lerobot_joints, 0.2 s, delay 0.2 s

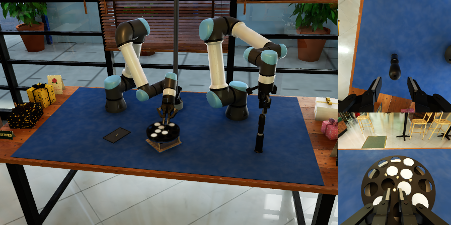R joints 55 20 129 181 127 44, 377 12 876, 74 0 -68, 0 -100 -1, 15. L joints -37 -14 113 99 90 -112, 449 542 1036, -1 -1 -100, -97 -26 1, 55. Camera 2000 385 1867, -85 -19 -49, -19 98 -4
{"right_j1.pos": 54.8, "right_j2.pos": 20.2, "right_j3.pos": 128.9, "right_j4.pos": 181.2, "right_j5.pos": 126.8, "right_j6.pos": 44.4, "right_grip.pos": 18, "left_j1.pos": -37.0, "left_j2.pos": -14.0, "left_j3.pos": 112.7, "left_j4.pos": 98.6, "left_j5.pos": 90.0, "left_j6.pos": -112.2, "left_grip.pos": 64}

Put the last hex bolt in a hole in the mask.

{"right_j1.pos": 52.7, "right_j2.pos": 13.0, "right_j3.pos": 128.9, "right_j4.pos": 171.1, "right_j5.pos": 122.4, "right_j6.pos": 44.5, "right_grip.pos": 18, "left_j1.pos": -37.1, "left_j2.pos": -14.0, "left_j3.pos": 112.6, "left_j4.pos": 98.6, "left_j5.pos": 90.0, "left_j6.pos": -112.2, "left_grip.pos": 64}
